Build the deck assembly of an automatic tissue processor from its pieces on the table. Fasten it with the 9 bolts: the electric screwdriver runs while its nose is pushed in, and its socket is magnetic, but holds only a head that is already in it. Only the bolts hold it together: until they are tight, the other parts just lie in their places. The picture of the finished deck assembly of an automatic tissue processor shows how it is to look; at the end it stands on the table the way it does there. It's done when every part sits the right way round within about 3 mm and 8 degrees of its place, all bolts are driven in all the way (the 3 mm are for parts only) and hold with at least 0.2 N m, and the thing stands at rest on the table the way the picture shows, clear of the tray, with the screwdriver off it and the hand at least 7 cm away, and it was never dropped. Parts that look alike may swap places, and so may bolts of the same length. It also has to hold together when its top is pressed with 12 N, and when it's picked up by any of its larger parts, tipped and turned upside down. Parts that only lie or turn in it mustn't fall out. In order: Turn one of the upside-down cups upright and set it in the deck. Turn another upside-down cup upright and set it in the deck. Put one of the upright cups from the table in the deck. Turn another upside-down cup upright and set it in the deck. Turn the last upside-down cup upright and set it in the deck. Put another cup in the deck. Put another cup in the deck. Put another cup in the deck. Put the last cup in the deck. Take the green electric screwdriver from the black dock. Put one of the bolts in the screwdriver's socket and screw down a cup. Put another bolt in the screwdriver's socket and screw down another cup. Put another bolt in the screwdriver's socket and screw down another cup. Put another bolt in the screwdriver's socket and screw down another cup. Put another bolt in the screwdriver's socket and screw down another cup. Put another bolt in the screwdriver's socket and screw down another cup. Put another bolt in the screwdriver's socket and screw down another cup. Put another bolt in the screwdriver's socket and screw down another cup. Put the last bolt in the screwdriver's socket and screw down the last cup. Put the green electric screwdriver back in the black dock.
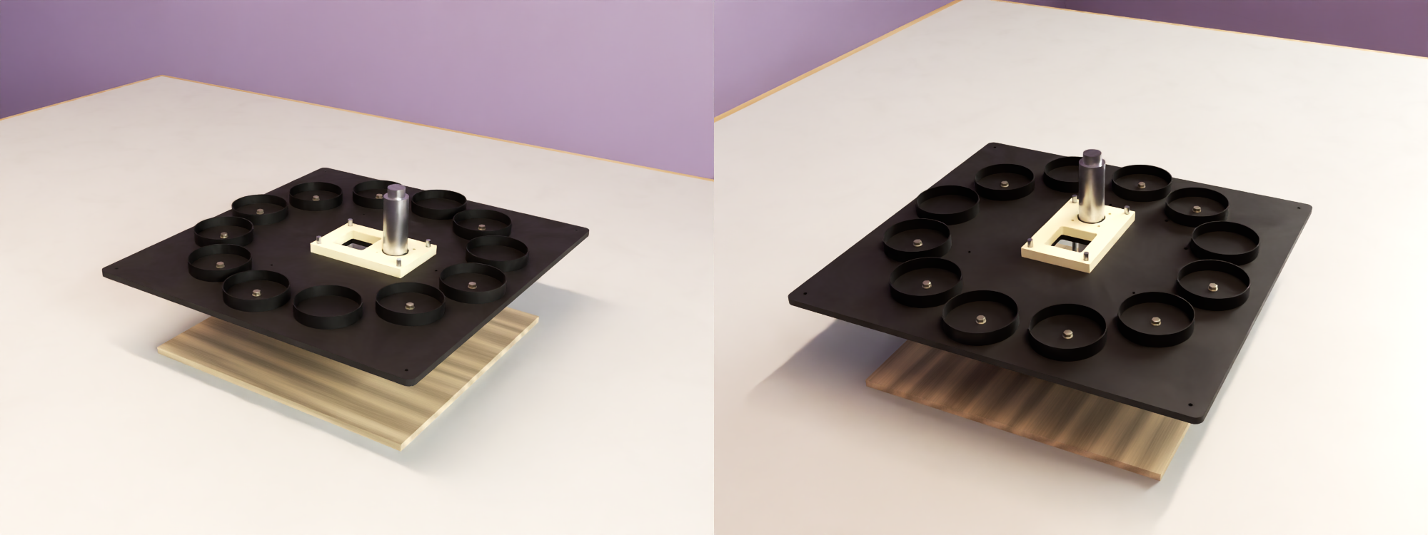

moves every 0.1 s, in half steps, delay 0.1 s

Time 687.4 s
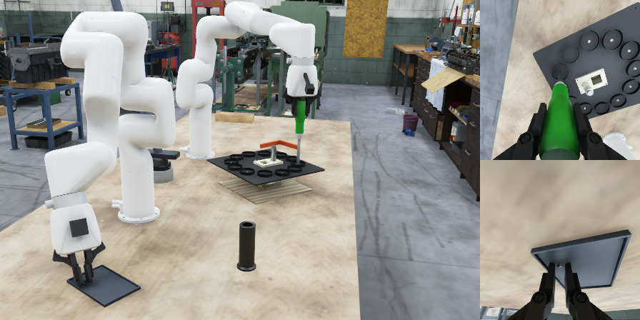C517 R414645488522591466584500554013e422512565 L553582653501600500401501484034e480514730

hold
hold
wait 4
R500500500500500500488 L500508500
R500502500 L499500498
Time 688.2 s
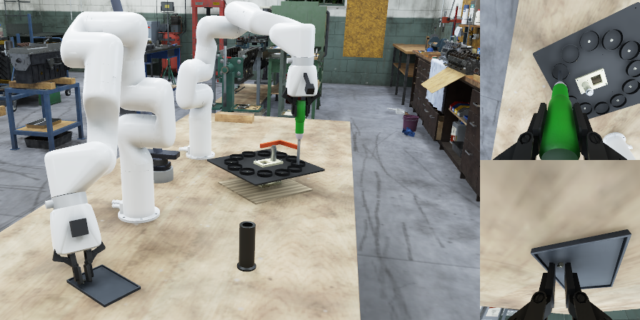C517 R414645488522591466584500554012e422512565 L553582653501600500401501484034e480514730

L501488497
L499474498
L500460500
L500450500
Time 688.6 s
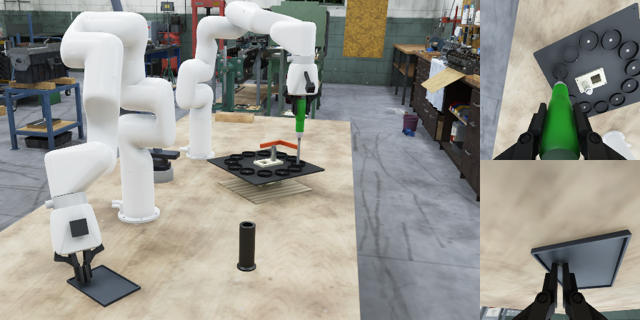C517 R414645488522591466584500554006e422512565 L554577652501600500401501484034e480514730

L503464501
L503478501
L502486499
hold
